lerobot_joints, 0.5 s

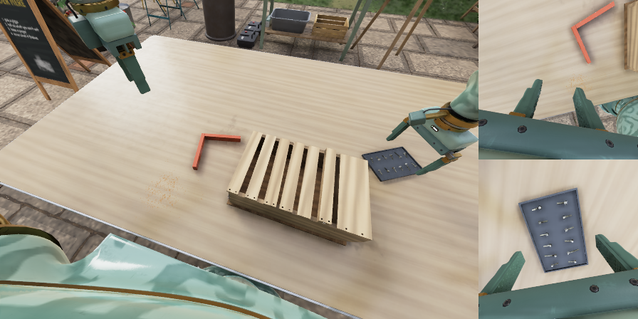R joints 105 47 -100 75 -116 96 -121, 613 -342 57, 0 0 -100, 87 50 0, 110. L joints 147 66 -115 114 -109 119 -25, 452 330 245, -1 0 -100, -50 -86 1, 49. Torso joints 201. Base. Head 18 57. Camera 196 21 460, 52 17 -84, 31 -95 0
{"right_j1.pos": 104.6, "right_j2.pos": 46.8, "right_j3.pos": -99.7, "right_j4.pos": 74.7, "right_j5.pos": -116.4, "right_j6.pos": 96.0, "right_j7.pos": -121.0, "right_grip.pos": 100, "left_j1.pos": 147.5, "left_j2.pos": 65.7, "left_j3.pos": -115.3, "left_j4.pos": 113.7, "left_j5.pos": -109.1, "left_j6.pos": 118.8, "left_j7.pos": -24.8, "left_grip.pos": 44, "t1.pos": 201.2, "forward.pos": 0.0, "left.pos": 0.0, "turn_left.pos": 0.0, "pan.pos": 17.9, "tilt.pos": 56.9}

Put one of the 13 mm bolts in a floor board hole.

{"right_j1.pos": 101.5, "right_j2.pos": 49.1, "right_j3.pos": -91.2, "right_j4.pos": 74.8, "right_j5.pos": -115.7, "right_j6.pos": 87.3, "right_j7.pos": -99.5, "right_grip.pos": 91, "left_j1.pos": 147.5, "left_j2.pos": 65.6, "left_j3.pos": -115.3, "left_j4.pos": 113.8, "left_j5.pos": -109.1, "left_j6.pos": 118.8, "left_j7.pos": -24.8, "left_grip.pos": 44, "t1.pos": 201.3, "forward.pos": 0.0, "left.pos": 0.2, "turn_left.pos": 0.0, "pan.pos": 17.9, "tilt.pos": 56.9}
